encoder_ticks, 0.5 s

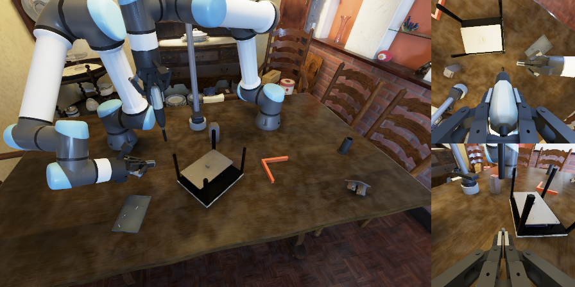R joints -18 10 121 76 55 21, 399 -241 893, -46 75 -47, 85 53 2, 2. L joints 52 21 60 81 90 -98, 345 -164 1146, 1 0 -100, 50 -87 0, 32. Camera 957 -89 1446, -74 15 -66, 20 98 0
1845,2161,3421,2914,2672,2285,2,2643,2282,2730,2967,3077,937,32

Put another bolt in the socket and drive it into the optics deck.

1819,2223,3434,2706,2627,2120,0,2666,2334,2661,2952,3074,960,23
